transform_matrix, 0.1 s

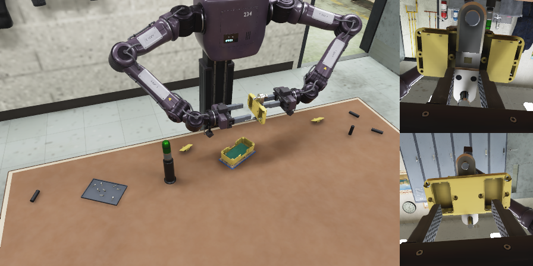R 390 -67 960, 0 100 0, -100 0 0, 68. L 387 13 982, -1 -100 0, 100 -1 0, 32. Base. Camera 1326 -548 1736, -72 23 -65, 31 95 -1
right matrix: 0.002 -1.000 -0.002 0.390 -0.004 -0.002 1.000 -0.067 -1.000 -0.002 -0.004 0.960; gripper: 0.068
left matrix: -0.002 1.000 -0.008 0.387 0.001 -0.008 -1.000 0.013 -1.000 -0.002 -0.001 0.982; gripper: 0.032
base: 0.000 0.000 0.000

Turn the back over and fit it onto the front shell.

right matrix: 0.003 -1.000 -0.002 0.389 -0.004 -0.002 1.000 -0.065 -1.000 -0.003 -0.004 0.960
left matrix: -0.001 1.000 -0.008 0.386 -0.005 -0.008 -1.000 0.013 -1.000 -0.001 0.005 0.983; gripper: 0.000
